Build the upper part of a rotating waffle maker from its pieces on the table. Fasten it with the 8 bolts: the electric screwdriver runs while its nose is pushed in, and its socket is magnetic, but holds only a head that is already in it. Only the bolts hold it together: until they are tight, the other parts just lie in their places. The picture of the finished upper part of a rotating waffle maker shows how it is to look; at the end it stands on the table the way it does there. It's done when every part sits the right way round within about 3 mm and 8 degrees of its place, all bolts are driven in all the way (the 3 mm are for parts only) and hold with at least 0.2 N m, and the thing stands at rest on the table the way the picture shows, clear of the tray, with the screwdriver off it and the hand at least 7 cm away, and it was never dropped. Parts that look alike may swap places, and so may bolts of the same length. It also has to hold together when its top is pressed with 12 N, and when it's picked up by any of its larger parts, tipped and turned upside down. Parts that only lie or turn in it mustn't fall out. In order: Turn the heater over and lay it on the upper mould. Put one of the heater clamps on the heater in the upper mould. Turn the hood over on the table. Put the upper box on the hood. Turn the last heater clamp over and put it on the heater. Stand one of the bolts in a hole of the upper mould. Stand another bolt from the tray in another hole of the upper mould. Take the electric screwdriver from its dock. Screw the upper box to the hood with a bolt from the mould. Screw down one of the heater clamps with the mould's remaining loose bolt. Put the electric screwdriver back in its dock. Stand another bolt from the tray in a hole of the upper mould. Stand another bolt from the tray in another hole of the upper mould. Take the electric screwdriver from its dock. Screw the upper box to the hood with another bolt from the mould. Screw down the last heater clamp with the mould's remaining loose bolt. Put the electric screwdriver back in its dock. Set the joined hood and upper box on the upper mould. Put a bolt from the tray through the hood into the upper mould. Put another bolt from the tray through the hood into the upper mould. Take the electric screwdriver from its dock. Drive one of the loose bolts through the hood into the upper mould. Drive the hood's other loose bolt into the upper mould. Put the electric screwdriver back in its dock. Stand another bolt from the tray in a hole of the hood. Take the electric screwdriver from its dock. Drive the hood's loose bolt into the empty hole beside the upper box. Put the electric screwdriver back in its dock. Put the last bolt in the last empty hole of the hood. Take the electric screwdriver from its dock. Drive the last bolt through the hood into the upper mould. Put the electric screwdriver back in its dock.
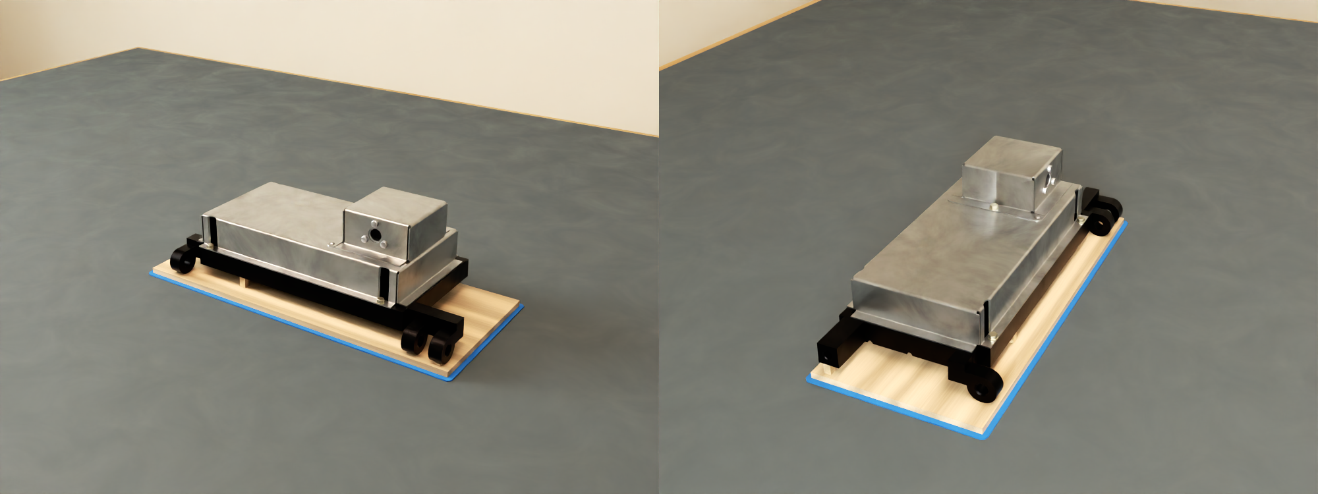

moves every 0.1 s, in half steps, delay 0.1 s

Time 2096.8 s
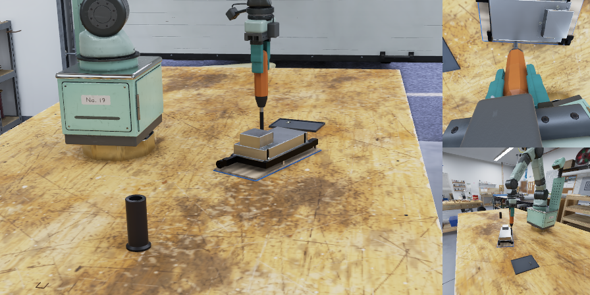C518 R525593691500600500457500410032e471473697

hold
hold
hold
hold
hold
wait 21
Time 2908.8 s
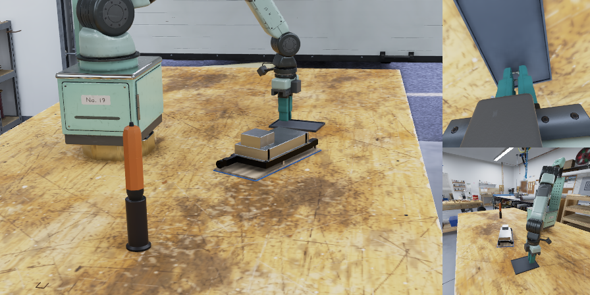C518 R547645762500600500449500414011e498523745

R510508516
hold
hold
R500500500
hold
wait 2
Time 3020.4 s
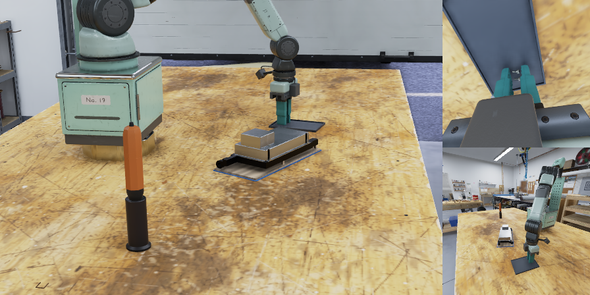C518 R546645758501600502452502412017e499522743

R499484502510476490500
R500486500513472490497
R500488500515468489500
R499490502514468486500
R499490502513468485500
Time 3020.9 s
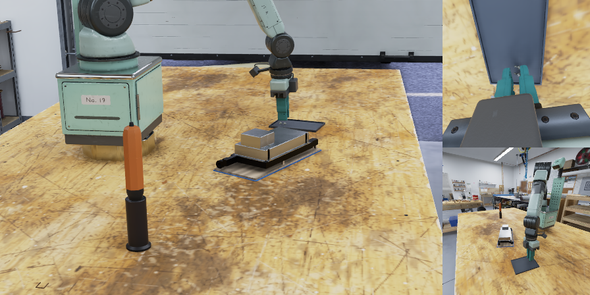C518 R545642758508599513475515404014e502515732

R499488502513468485500
R499488502511468483500
R500490500512468482500
R500490500512468482503
R500490500511470480500
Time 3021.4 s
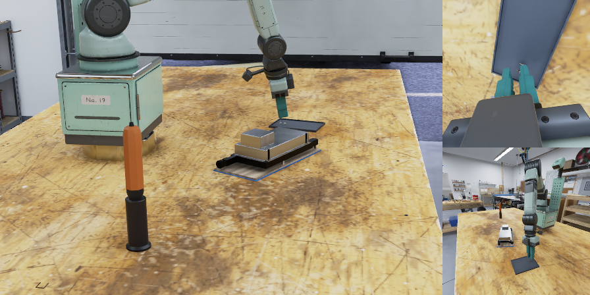C518 R545640758518595527507526404014e506512717

R499490502509470479500
R499490502509470479497
R500488500508470478500
R500488503508470478500
R499490502508472478500
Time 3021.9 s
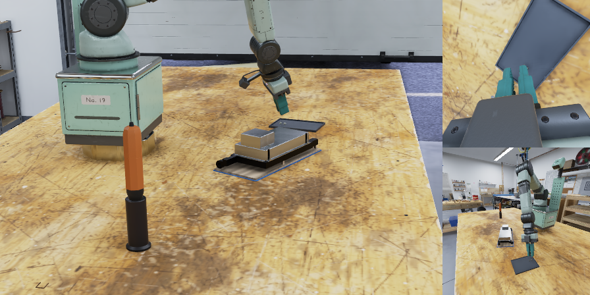C518 R545637759527588540538529412012e508513703

R499490502508472475500
R499490502506472474500
R497490503506474474500
R499490504506474474500
R497490503504474473500
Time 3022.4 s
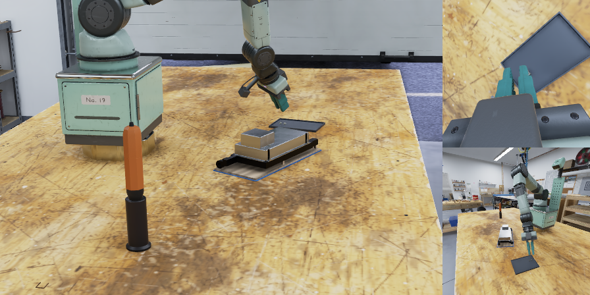C518 R545634759535578552564521426012e510516694

R499490504504476473500
R497492503504478473500
R497494503503478471500
R497498503503480474500
R497502503502486481500
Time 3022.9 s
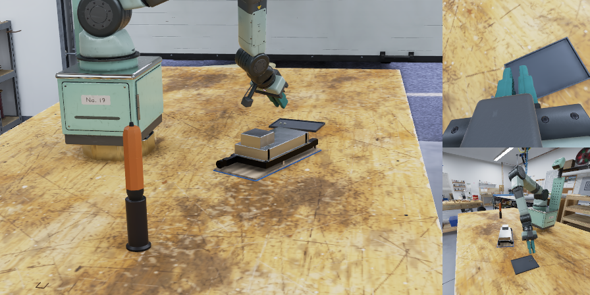C518 R544632760541567562581504442012e511519690

R500504500502492488500
hold
R500502500
hold
hold
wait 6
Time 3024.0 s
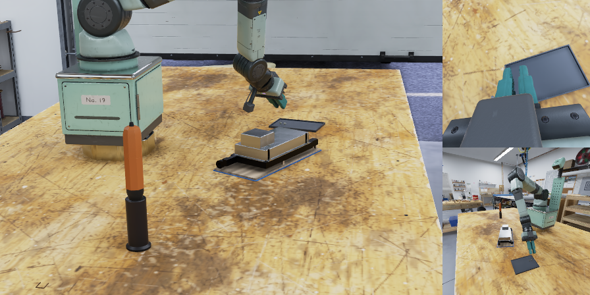C518 R544633760542564564583500444012e512521689

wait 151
R500496500
R501492498499502502500
R500492497499506507500
R500494497500512516500
R501496496498518524500
R504500495497522529500
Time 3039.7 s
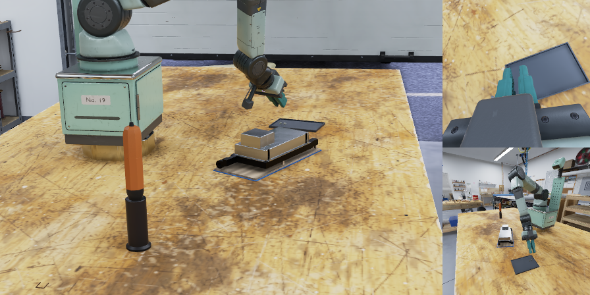C518 R544631760541568561579507439012e510517690

R503506497497524529500
R503508497497524529500
R501508496496526530500
R503508497494528529500
R501508498494528526500
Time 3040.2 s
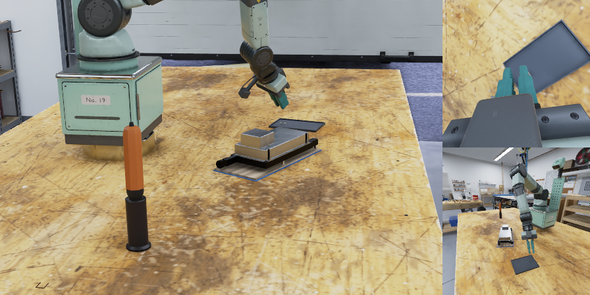C518 R545633759533580549557525422012e509514695

R501506498494528526500
R500508497494528526500
R501508498492530525505
R501508498492530525500
R502508501492532522500
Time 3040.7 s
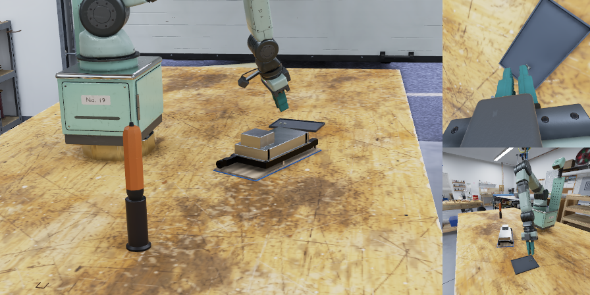C518 R545635758526589538531530410012e507510706

R501510498492532522500
R501510498491532521500
R503508497489532520500
R500508500489532520500
R500508500489532520500
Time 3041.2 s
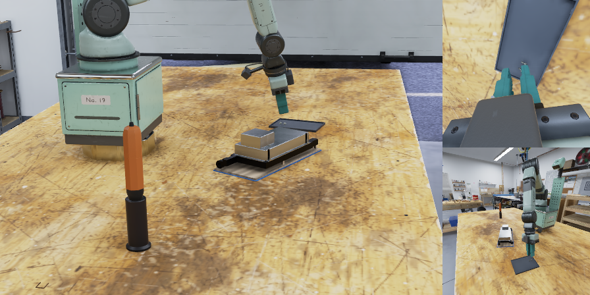C518 R545637758516596524494525403017e503510721

R500510500489532517500
R500510500487532515500
R501510498486534514500
R501510498486534514500
R498508499486534514500
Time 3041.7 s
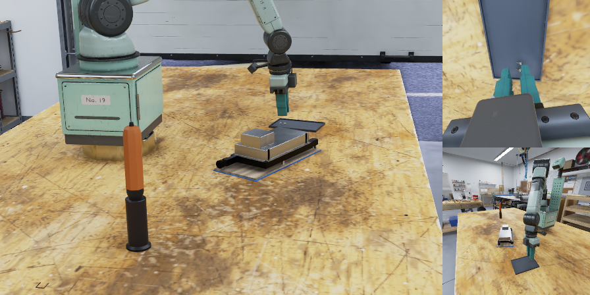C518 R545640758507599509463511408017e499514737

R498512499487530513500
R502518501488526508500
R501522498492518504500
R500518500496508502500
R501510498
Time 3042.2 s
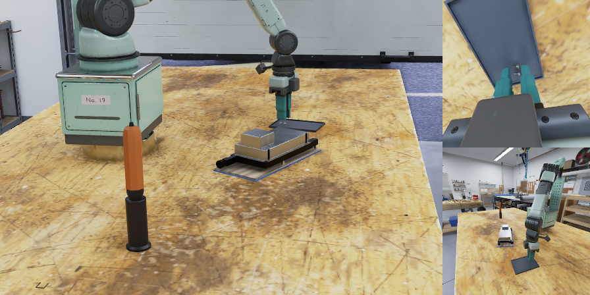C518 R545644758500600500445501417017e497521745

hold
R500502500500500500500
hold
hold
hold
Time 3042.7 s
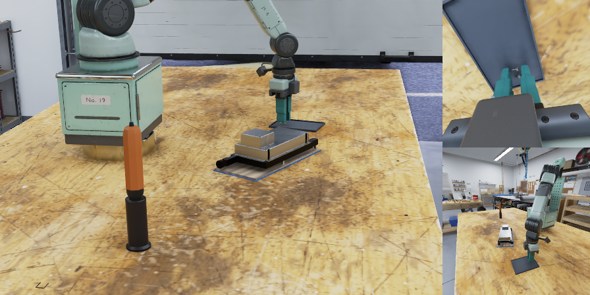C518 R545645758500600500445500417017e497521745

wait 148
R500502500497498500500
R500506500
R500508503
R500508500500498500500
R500508500
R500508500
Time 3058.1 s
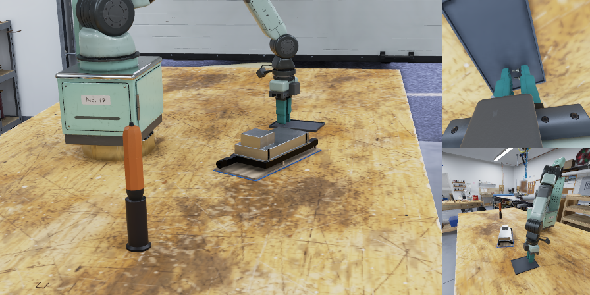C518 R545647758500600499446499416017e497523746

R500506500
R500506500
hold
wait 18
R500502500500500500497
hold
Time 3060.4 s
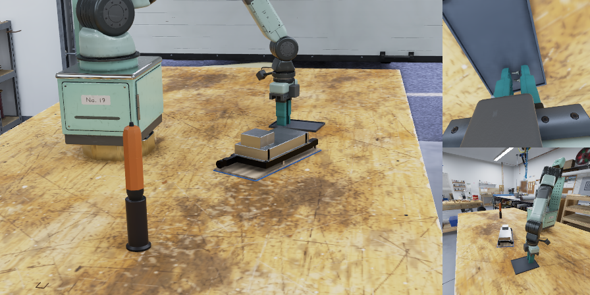C518 R545647758500600499446499416017e498524746

hold
R498502499500500500497
hold
R500502497500500500497
hold
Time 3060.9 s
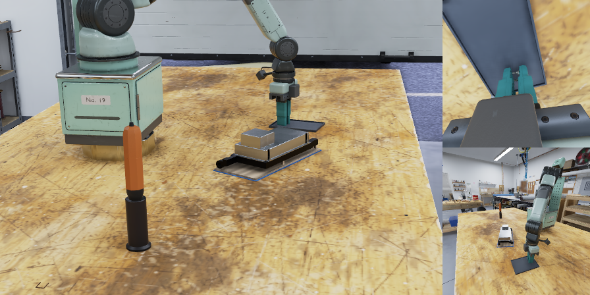C518 R545647758500600500446500416011e498524746

hold
R500502500
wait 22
R500500500
R500498500
R500494500
R502488507
R507484514
